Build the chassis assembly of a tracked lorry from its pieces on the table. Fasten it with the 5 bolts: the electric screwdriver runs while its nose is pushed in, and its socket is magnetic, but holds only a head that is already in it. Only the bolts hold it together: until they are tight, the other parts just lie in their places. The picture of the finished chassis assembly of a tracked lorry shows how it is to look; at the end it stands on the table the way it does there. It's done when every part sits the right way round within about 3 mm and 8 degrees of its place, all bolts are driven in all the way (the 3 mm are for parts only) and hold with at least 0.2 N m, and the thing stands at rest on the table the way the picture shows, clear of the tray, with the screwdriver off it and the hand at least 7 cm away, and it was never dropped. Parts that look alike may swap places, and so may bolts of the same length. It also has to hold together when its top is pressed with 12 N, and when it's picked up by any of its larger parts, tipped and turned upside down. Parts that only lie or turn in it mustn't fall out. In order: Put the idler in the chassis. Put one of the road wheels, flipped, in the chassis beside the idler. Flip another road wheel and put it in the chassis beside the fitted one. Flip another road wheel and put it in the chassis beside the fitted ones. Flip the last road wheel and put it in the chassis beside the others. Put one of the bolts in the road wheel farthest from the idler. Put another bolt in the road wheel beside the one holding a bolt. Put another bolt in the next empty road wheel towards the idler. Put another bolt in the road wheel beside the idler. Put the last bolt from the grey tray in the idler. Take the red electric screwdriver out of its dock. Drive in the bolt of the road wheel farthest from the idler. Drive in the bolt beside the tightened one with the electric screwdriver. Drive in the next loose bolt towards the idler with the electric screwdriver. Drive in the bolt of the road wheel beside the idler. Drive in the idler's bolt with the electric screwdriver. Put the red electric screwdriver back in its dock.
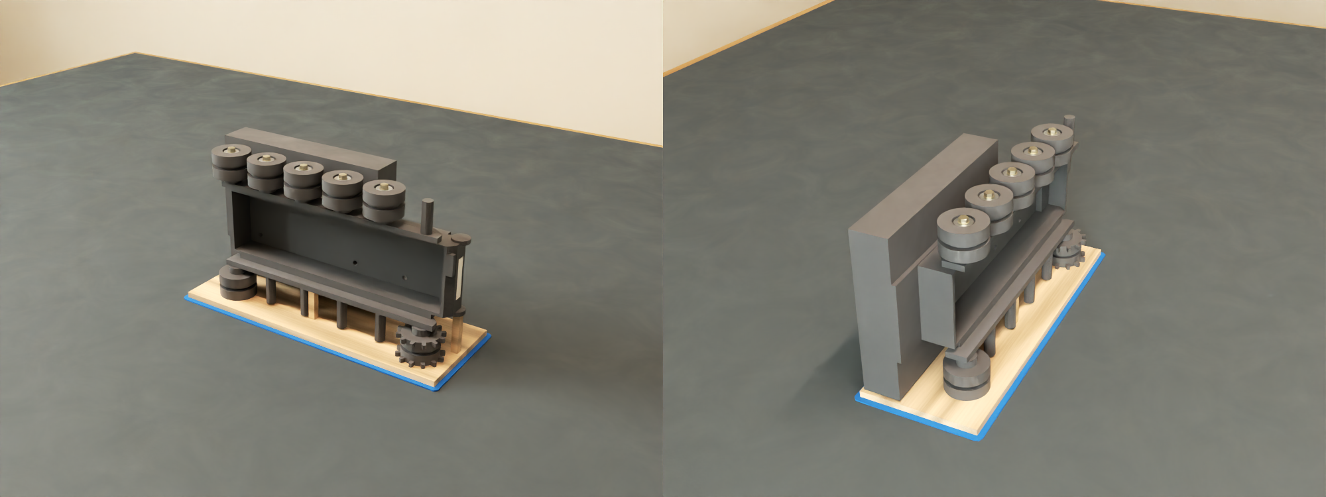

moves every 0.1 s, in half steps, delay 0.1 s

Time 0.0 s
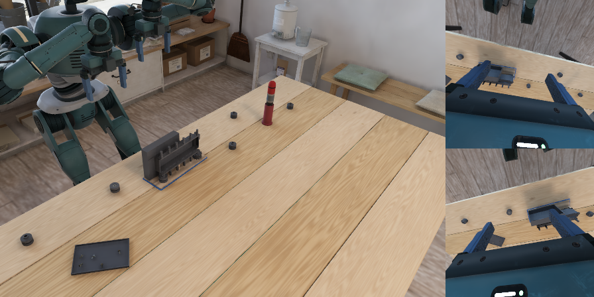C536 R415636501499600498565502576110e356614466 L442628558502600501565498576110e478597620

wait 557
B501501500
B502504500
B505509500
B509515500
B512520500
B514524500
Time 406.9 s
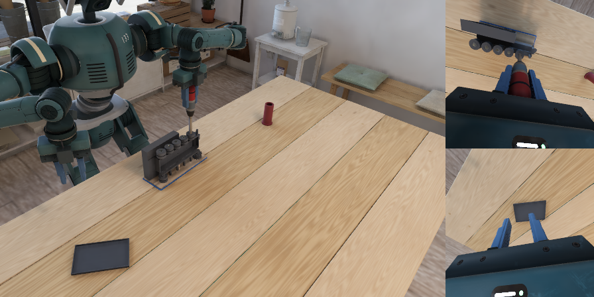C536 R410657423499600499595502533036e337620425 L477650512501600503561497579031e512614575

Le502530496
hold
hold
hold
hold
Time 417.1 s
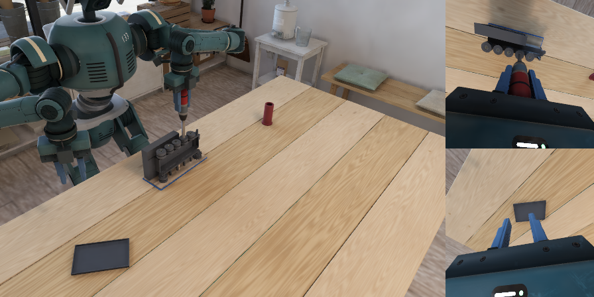C536 R410657423499600499595502533036e337620425 L471649505501600504561496579031e510613566

hold
L500510500
hold
hold
L500512500
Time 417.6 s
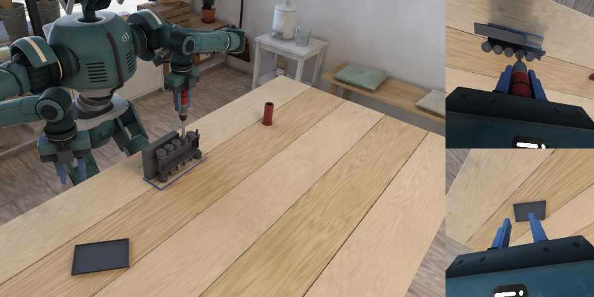C536 R410657423499600499595502533036e337620425 L471650505501600504561496579031e510613566

L500510500
hold
hold
hold
hold
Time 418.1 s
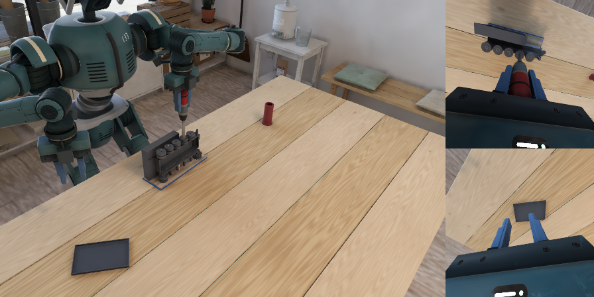C536 R410657423499600499595502533036e337620425 L471650505501600504561496579031e510613566

hold
Le497556490
hold
hold
hold
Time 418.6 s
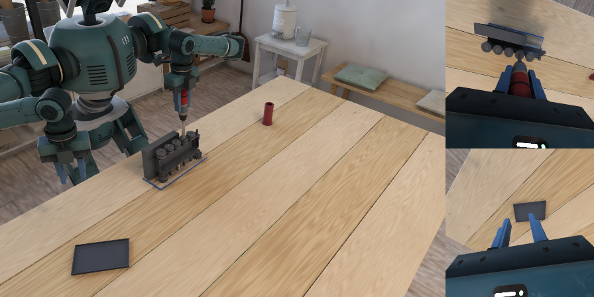C536 R410657423499600499595502533036e337622425 L471650505501600504562496579031e510620564

hold
hold
hold
hold
hold
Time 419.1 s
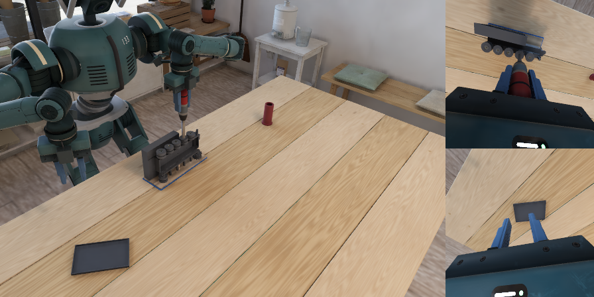C536 R410657423499600499595502533036e337622425 L471650505501600504562496579031e510620564

hold
hold
hold
L502498498e500490506
Re500500500 L502482498e500468508
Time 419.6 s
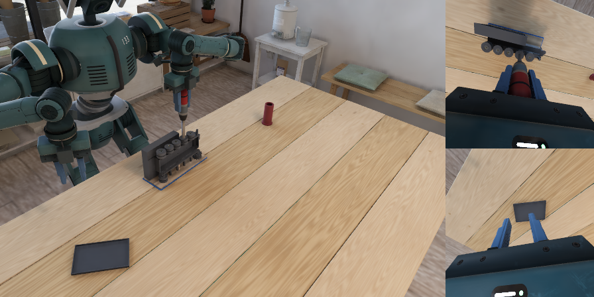C536 R410657423499600499595502533036e337622425 L471650505501600504562496579031e510618564

L498468494e498454504
L491458489e494442496
L485470481e489450489
L482486473e487458483
L482498471e489468479
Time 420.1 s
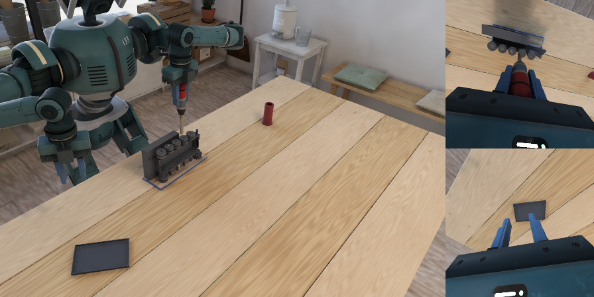C536 R410657423499600499595502533036e337622425 L469643502500600504562497579031e508607562

Re500500500 L482500475498500500500e491476481
L489500483
hold
hold
hold
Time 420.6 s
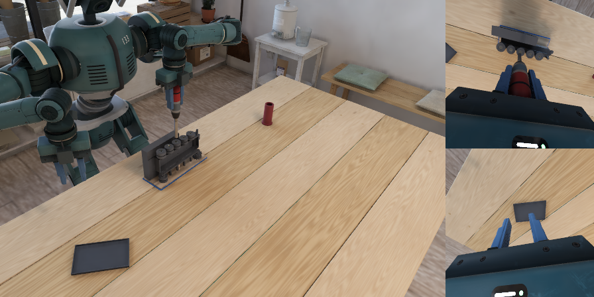C536 R410657423499600499595502533036e337622425 L466643497500600503562498579031e506604559

hold
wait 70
L498502500
L494508500
L492510502
L492510502
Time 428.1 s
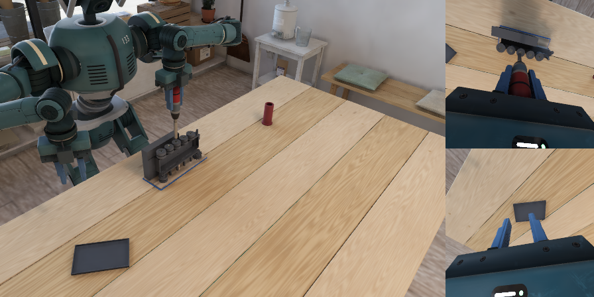C536 R410657423499600499595502533036e337622425 L465644498500600503562498579031e506604559

L496510500
L498512500
L500512500
L502510502
hold
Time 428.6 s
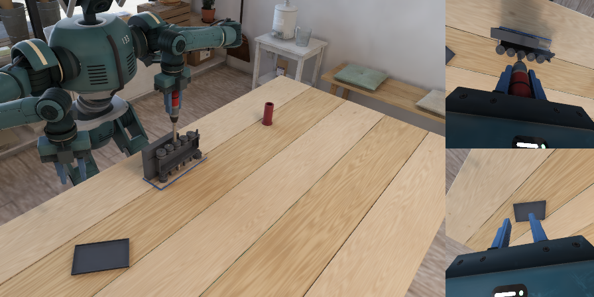C536 R410657423499600499595502533036e337622425 L465647498500600503562497579031e507606559

L500502502
L498500502
L500500500
L502500498
L506500498
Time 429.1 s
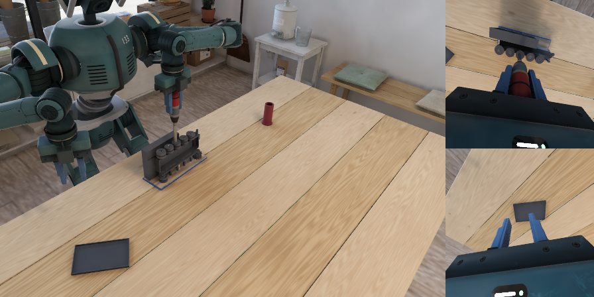C536 R410657423499600499595502533036e337622425 L465648498501600503562497579031e507606560

L506500502
L502500504
L496500504
hold
L498498496
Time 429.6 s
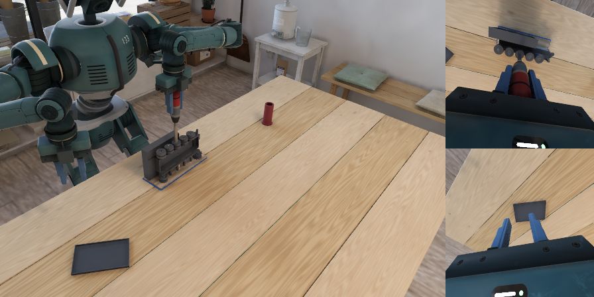C536 R411657423499600499595502533036e337622425 L466648499501600503561497579031e507606560

hold
L500498498
L500500500
hold
hold
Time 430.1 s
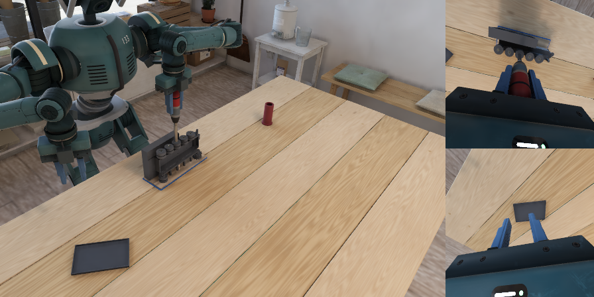C536 R410657423499600499595502533036e337622425 L466648498501600503562497579031e507606560

hold
Le503556486
hold
L498500496
L496500494
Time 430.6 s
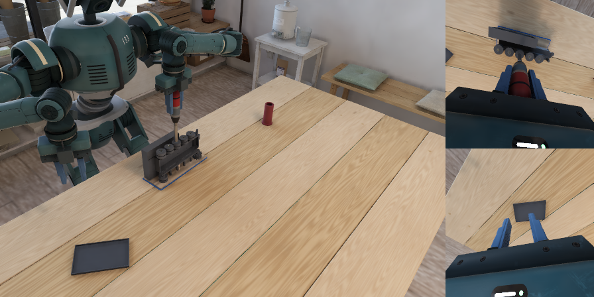C536 R411657423499600499595502533036e337622425 L466648498501600504561497579031e507613557

hold
L498502496
L498502498
L500502502
L502502504
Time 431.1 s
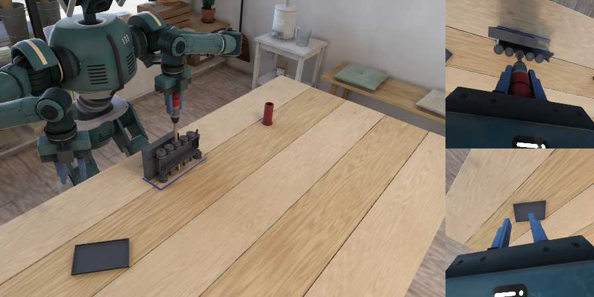C536 R410657423499600499595502533036e337622425 L465648498501600504561496579031e507613557

L504502504
hold
L502500502
hold
hold
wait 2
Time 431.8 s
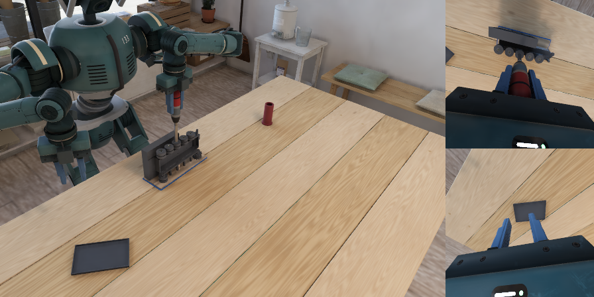C536 R410657423499600499595502533036e337622425 L466648499500600502562498579031e508613559

Le498518494
hold
hold
hold
hold
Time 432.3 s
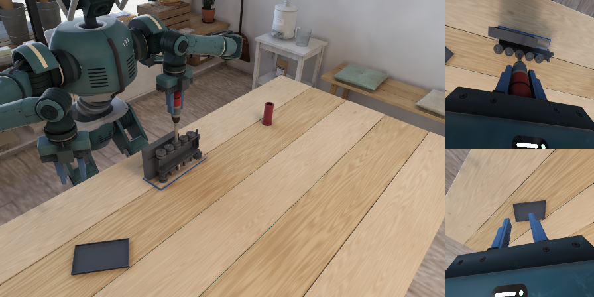C536 R411656423499600499595502533036e338623425 L466648499500600502562498579031e507616558

hold
hold
hold
hold
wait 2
L500502500
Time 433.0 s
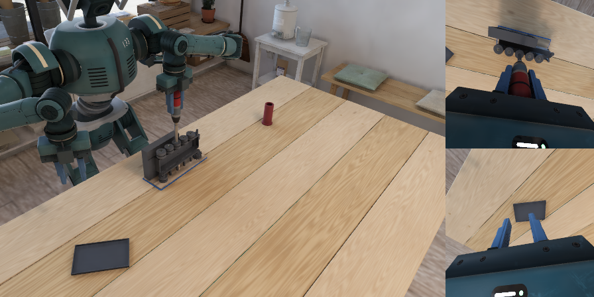C536 R410657423499600499595502533036e338623425 L466648499500600502562498579031e507616558

L498508500
L498510498
L498510498
L498510498
hold
hold
